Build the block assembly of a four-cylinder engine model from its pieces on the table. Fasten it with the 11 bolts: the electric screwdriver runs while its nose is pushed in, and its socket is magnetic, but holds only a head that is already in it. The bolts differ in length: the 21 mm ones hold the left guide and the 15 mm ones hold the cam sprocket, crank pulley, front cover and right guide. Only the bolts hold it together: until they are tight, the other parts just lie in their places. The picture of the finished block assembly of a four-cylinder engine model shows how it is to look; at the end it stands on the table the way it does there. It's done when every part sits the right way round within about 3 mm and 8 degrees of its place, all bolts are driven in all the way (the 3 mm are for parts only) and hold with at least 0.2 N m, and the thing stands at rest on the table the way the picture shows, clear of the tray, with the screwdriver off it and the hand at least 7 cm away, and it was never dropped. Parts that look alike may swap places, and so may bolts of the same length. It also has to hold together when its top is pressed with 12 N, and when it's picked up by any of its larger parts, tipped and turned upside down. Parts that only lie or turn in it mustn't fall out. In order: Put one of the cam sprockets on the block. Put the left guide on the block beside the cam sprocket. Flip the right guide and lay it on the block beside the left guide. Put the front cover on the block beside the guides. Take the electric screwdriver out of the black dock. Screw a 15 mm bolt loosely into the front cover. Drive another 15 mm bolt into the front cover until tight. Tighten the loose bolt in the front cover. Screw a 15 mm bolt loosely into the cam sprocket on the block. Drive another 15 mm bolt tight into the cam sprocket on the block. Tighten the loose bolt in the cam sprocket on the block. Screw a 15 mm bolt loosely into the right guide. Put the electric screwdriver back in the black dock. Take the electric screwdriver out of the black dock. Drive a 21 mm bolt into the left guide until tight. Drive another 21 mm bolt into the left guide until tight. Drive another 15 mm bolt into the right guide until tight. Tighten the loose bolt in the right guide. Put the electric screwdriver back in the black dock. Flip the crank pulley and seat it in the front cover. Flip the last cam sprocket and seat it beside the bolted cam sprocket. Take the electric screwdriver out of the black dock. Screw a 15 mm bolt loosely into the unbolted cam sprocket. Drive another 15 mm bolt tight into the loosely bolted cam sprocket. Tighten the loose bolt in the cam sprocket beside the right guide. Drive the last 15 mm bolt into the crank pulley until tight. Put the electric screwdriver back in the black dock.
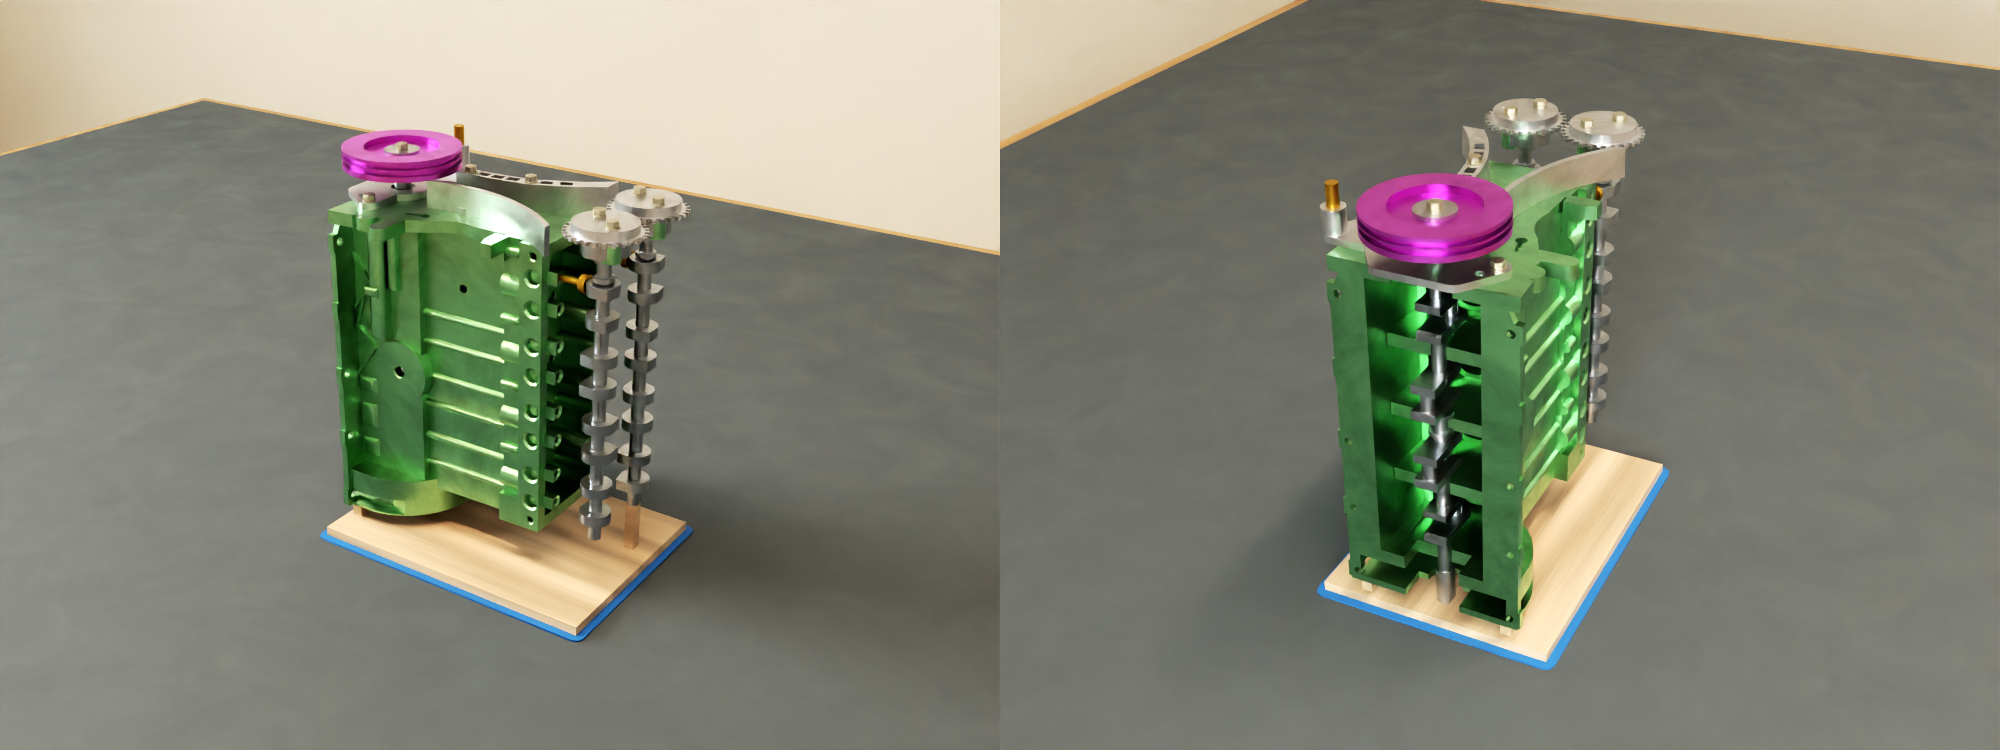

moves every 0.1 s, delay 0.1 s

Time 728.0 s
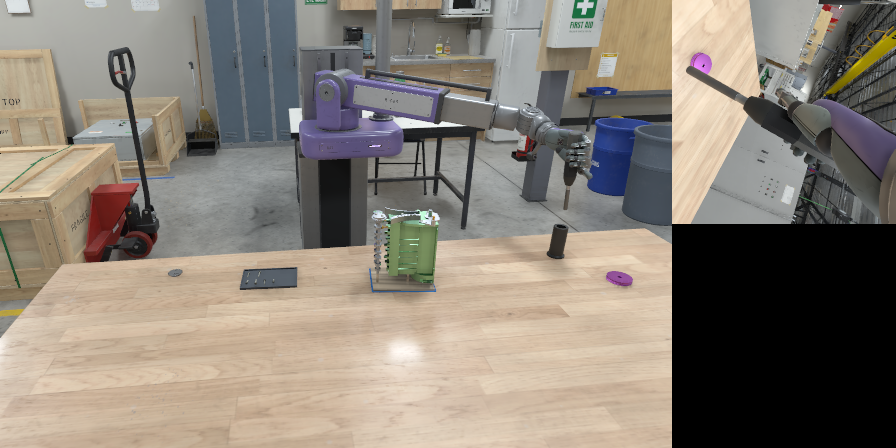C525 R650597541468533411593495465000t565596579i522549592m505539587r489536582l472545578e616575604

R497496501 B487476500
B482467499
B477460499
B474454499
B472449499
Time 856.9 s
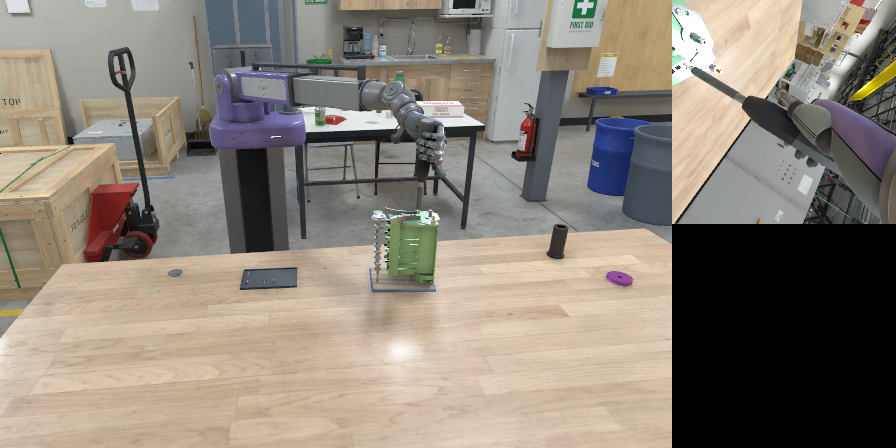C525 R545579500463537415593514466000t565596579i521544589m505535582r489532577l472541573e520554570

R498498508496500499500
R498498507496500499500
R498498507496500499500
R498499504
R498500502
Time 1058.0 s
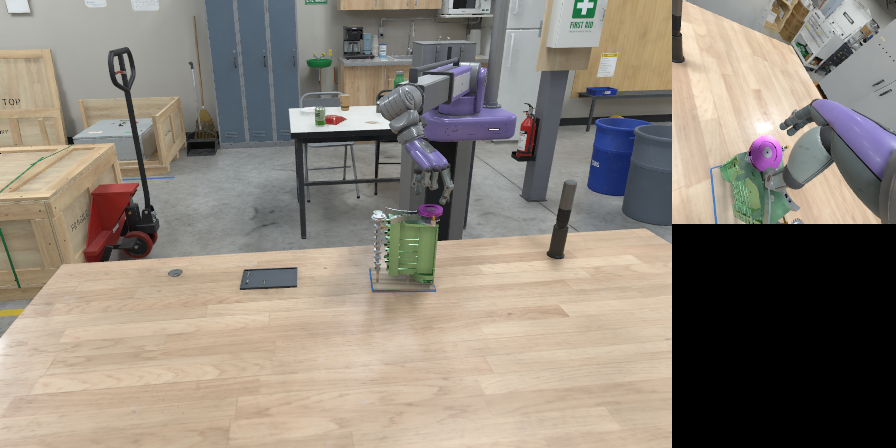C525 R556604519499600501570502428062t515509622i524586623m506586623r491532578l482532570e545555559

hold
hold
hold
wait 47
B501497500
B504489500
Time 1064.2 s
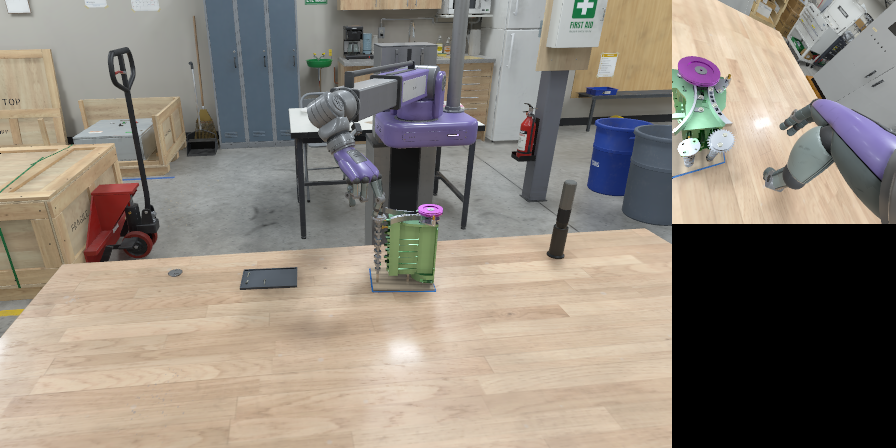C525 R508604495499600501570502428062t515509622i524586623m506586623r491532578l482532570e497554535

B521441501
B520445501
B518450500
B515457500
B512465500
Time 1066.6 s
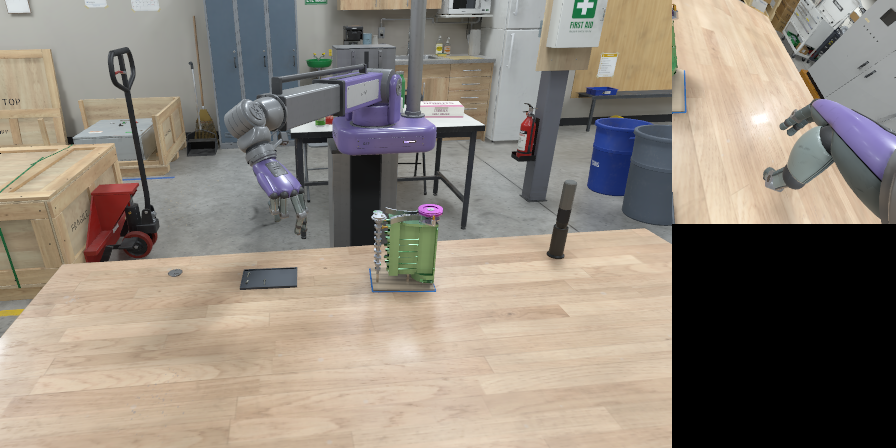C525 R473604478499600501570502428062t515509622i523587623m506586623r491532578l482532570e462554518

Rt500487500i495513497m499465484
Rt500484500i494514496m500458470
Rt500487500i495510497m501469470
Rt500493499
Rm501495491
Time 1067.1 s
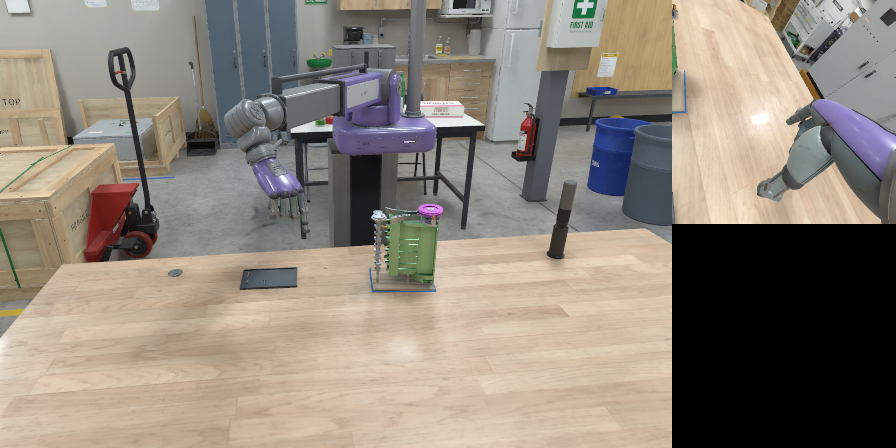C525 R473604478499600501570502428065t515491622i516603619m506538590r491532578l482532570e462554518

hold
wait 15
Rt500501500
R493503505500502499500t500505500i500497501
R482508511500506498500t500508500i499494502
R471515517500510497500t500510500i499491502
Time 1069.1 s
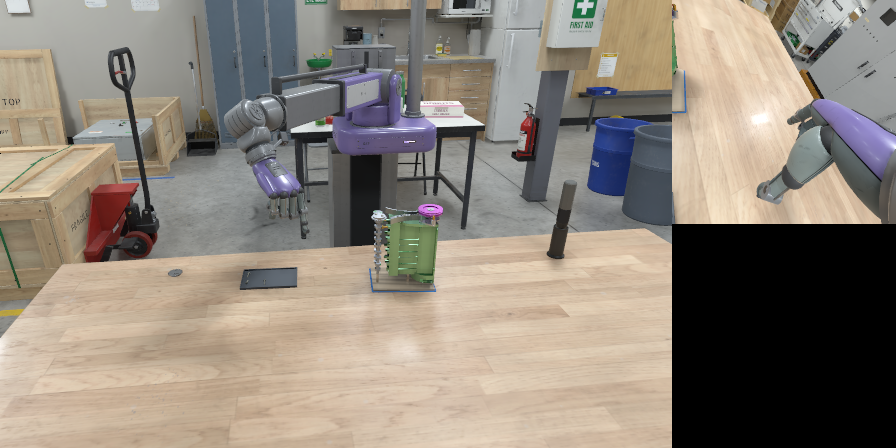C525 R472605478499600501569501428062t515492622i516603619m506537587r491532578l482532570e461555518

R464520523501513496500t500510499i499490502
R459524526501515495500t500511493i500491499
R457525526501516495500t500511487i500492494
R455526527501516495500t500509487i500491488
R455525526501516495500t501509491i501491486
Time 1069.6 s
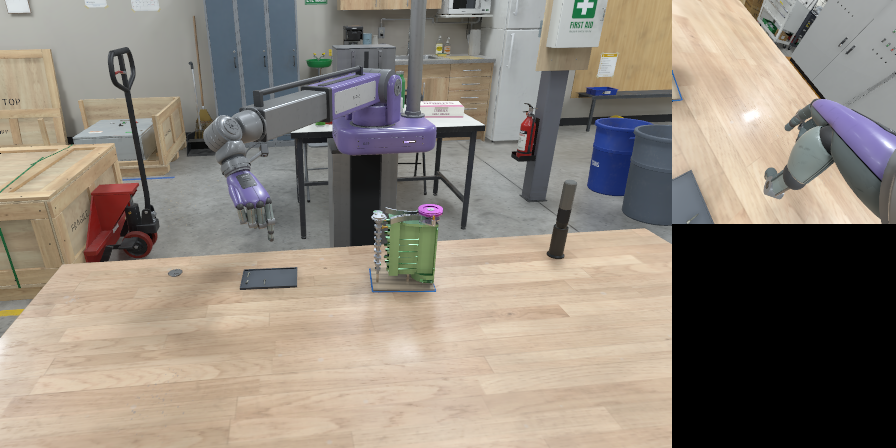C525 R453617490508600502549497413035t515512612i515587617m506537587r491532578l482532570e443568534

R455524526501516495500t501506496i502490490
R456523526501515495500t501505497i501496495
R456525527501515495500t501504498i501497499
R456526527501516495500t500501500
R457526527501516495500t500503500i501494499m500499498r500499498l500500499
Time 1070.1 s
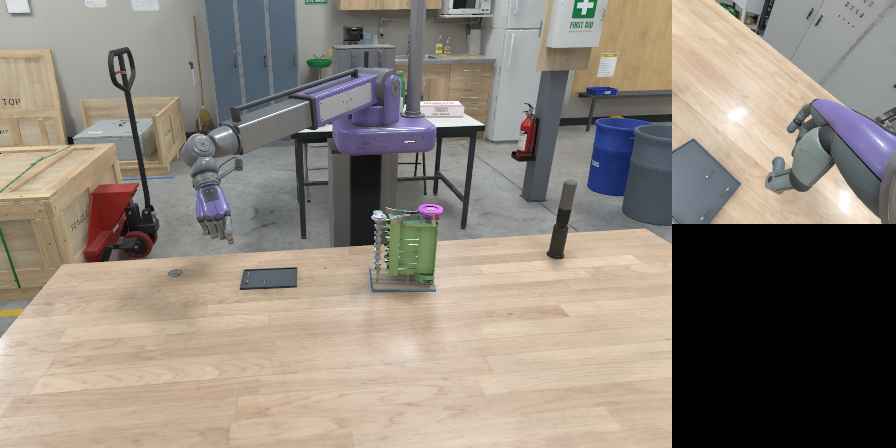C525 R430629503518598500524495403021t517521605i517577606m506537587r491532578l482532570e426580550

R456526527501516496500t500507499i501490497m500498496r500499496l501499497
R457526527501516496500t500510497i501489496m500498496r500499496l502499496
R457526527501516495500t500499499i499503501m500501502r500500501l500501502
R457525526501515495500l500501502
R457525526501515495500
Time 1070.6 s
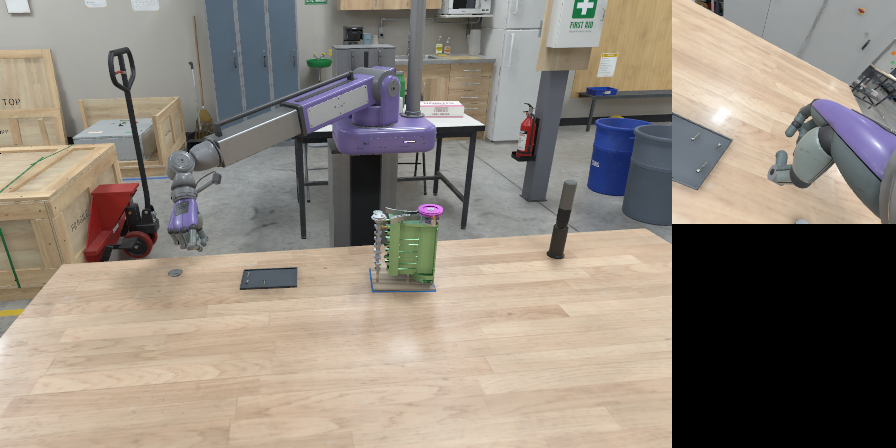C525 R411642515526596495498495400008t517528604i518567603m506535584r492531576l483531567e413591562

R458524526501515496500l500500502
R459523525501515496500
R463521523501514496500
R468517520501512497500
R475514517501509498500
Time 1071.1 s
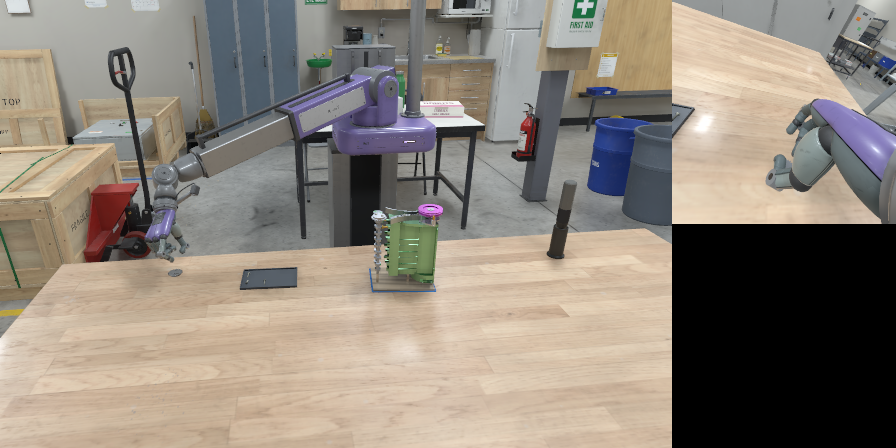C525 R390654527533594489473498404018t517522604i517574605m506537587r492531578l482532570e398602574

R479512514501508498500
R487507509500506498500
R494502504
R499500501
hold
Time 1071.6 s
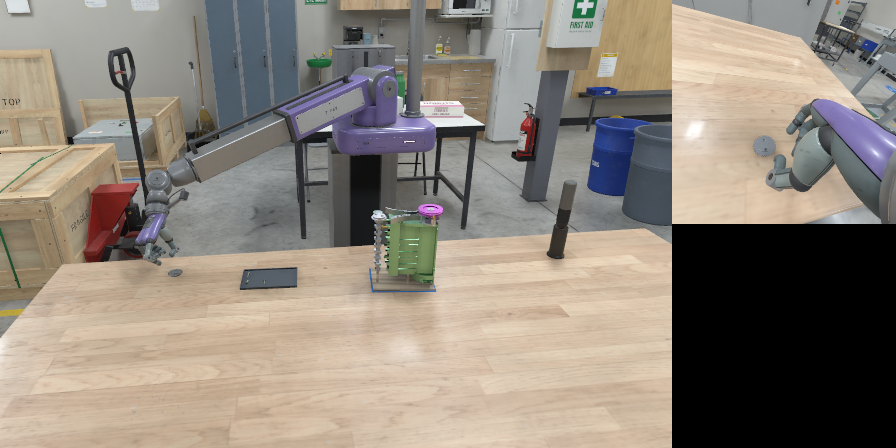C525 R381659533535593485461500408018t517522604i517574605m506537587r492531579l482532570e392607580

R501499500
hold
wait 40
R504501499
R512506495
R517510492
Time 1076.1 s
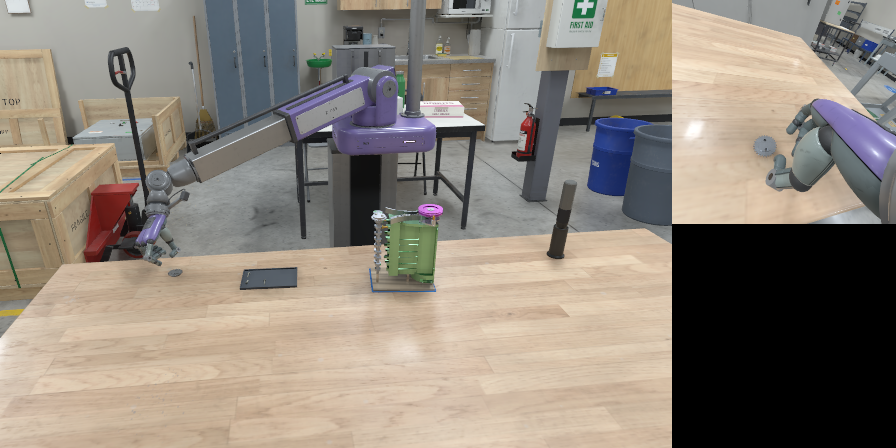C525 R383660532535593486461500408018t517522604i517574605m506537587r492531579l482532570e394608579

R515514493
R509514496
R504513498500499501500
R501509499
R501505500
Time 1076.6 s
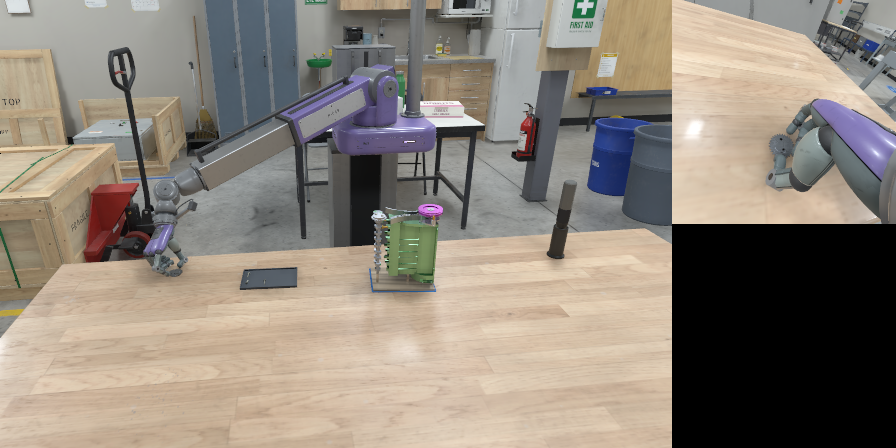C525 R387667530534593486462500407018t517522604i517574605m506537587r492531579l482532570e397614577

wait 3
Ri500499500
hold
hold
Rt500503500i500497500
Rt501505500i501495500
R500501501
Rt500501499i500498499r500500499
R501502500t500503499i500496498m500499497r500499497l501500498
Rm500498496r500499496l501500497
Rt500504499m500498496r500499496l501499496
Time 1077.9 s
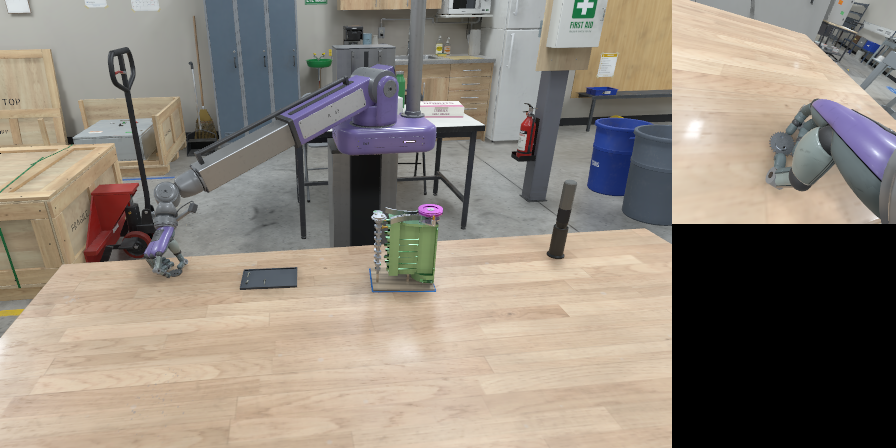C525 R387667530534593486462500407015t517524604i517572605m506536585r492531577l482532569e397614577

Rm500498496r500499496l501499496
Rm500498496r500499496
Rm500499496r500499496l501500498
Rr500500496l501500498
Rm500500497
Rr500500497
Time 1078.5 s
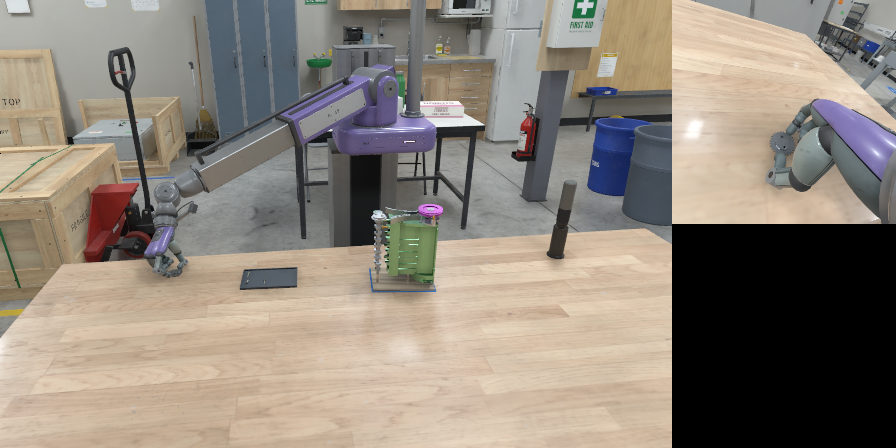C525 R387667530534593486462500407014t517524604i517572604m507533577r492529570l483531562e397614577

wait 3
R500499500
R499495500
R499492500502501503500
R501493500504501510500t500504499i500496500
R502495499506500515500t500504499i501495499m500500499r500500497l500501500
R503495499507500518500t500505498i501494498m500500497l500500498
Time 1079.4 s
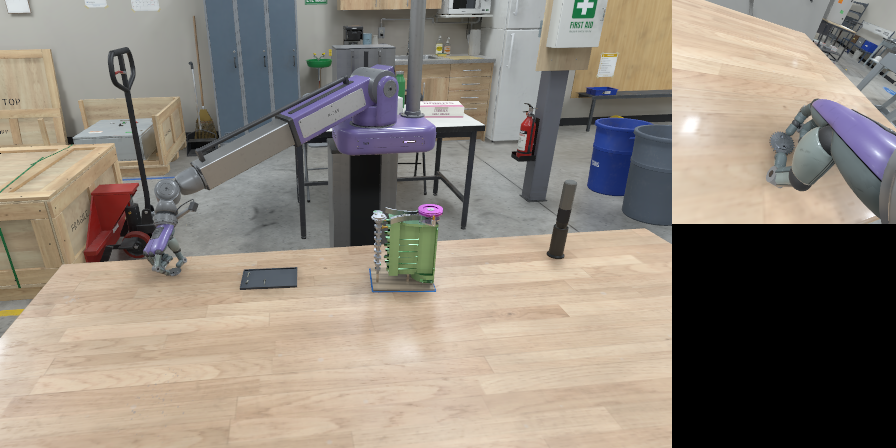C525 R386666530529595488461500408011t517525604i517571605m507533577r492529570l483531562e399611576

R503495499508500519500t500506498i501493497m500499496r500500496l501500498
R503494500508500519500i501492497m500499496r500500496l501500497
R502494500508500518500m500500497r500500496
R502495500507500518500m500500498r499500496
R503496499507500519500m500500498l500500499
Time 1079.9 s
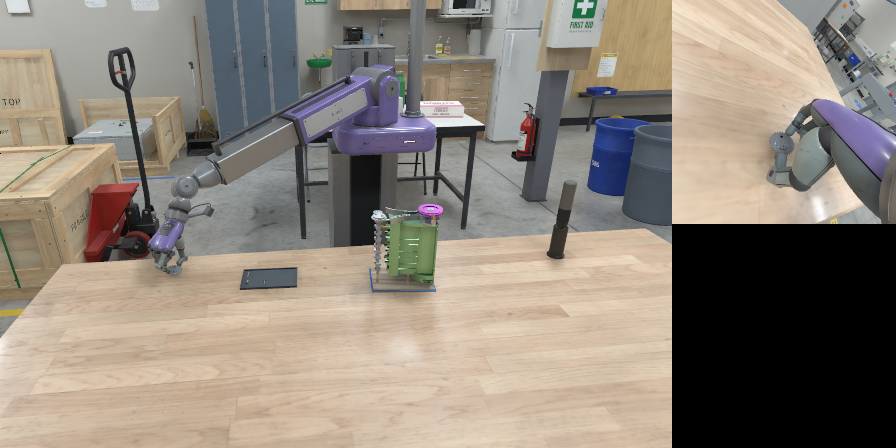C525 R386664530499600501461500408011t517525604i517570605m507533572r492529566l483531558e413606572

R503497499508500519500
R503496499508500519500r500500498
R503497500508500519500
R503497499508500519500
R503497500508500518500
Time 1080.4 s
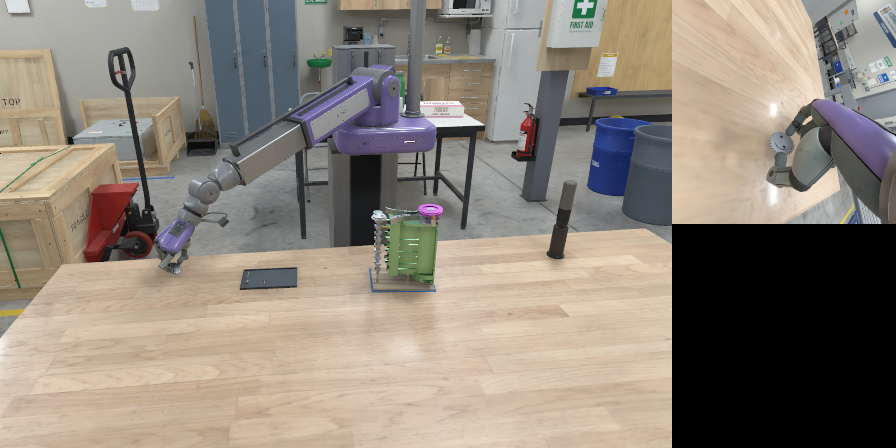C525 R386662530465592515461500408011t517525604i517570605m507533570r492529564l483531557e430607566

R503497500507500518500
R503498500507500519500
R502499499508500519500
R502499499508500518500
R502500500508500519500
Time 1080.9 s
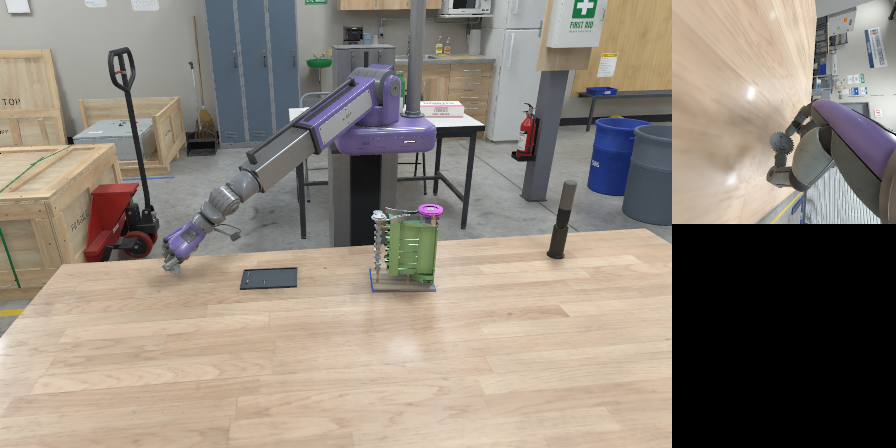C525 R386660530439575526461500408011t517525604i517570605m507533570r492529564l483531557e441613561

R503499500508500519500
R503499500508500519500
R503500500508500519500t501506498
R502500499506499516500
hold
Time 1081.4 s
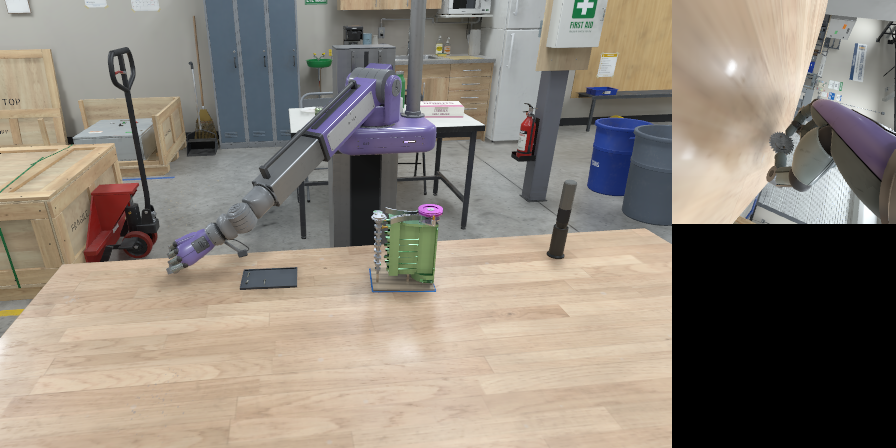C525 R386660530421551533461500408011t517525604i517570605m507533570r492529564l483531557e449621558

R500499500501500503500
hold
hold
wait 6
Rt499506498
hold
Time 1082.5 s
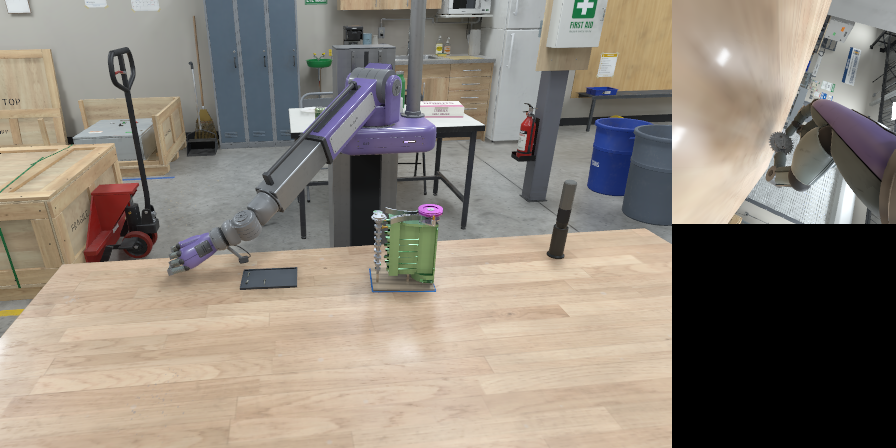C525 R386659530417544534462500408011t518525604i517570605m507533570r492529564l483531557e451624558

hold
hold
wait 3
R500500500
R500501500
Rt501506498
